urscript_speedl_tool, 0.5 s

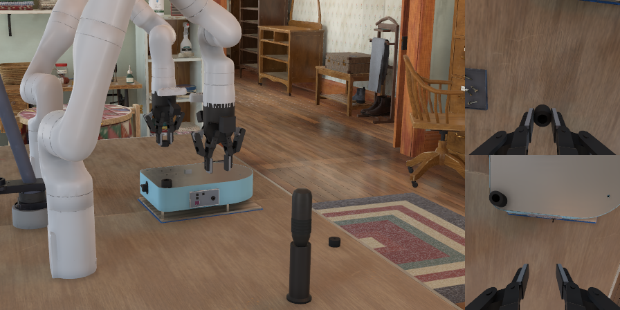R -31 400 1573, -1 100 0, 87 1 49, 42. L -209 445 2072, 0 100 0, -87 0 -50, 26. Camera 565, 0 24 97, 100 -1 0

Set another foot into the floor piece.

speedl(in_tool([-0.172, 0.129, 0.055, -0.01, 0.00, 0.05]), a=5) # right
rq_move(130) # right
speedl(in_tool([0.174, 0.116, -0.051, 0.00, 0.00, 0.00]), a=5) # left
rq_move(190) # left
